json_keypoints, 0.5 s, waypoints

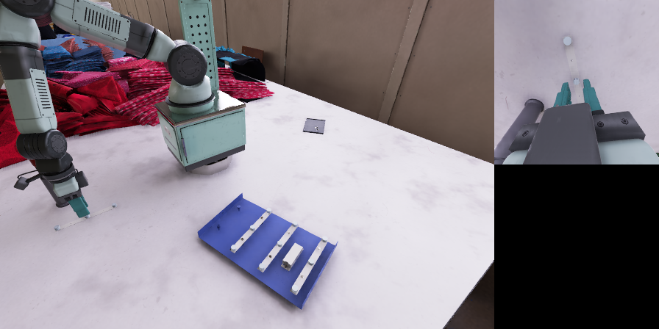R 60 -443 38, 0 1 -100, 100 2 0, 27. Camera 772 -308 553, -69 44 -58, 56 83 -3
{"arm": {"points": [59.9, -443.4, 158.3, 36.4, -442.9, 38.3, 83.4, -442.2, 38.3]}}

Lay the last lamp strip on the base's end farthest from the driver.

{"arm": {"points": [60.2, -442.1, 133.8, 36.6, -441.7, 13.8, 83.6, -441.0, 13.7]}}
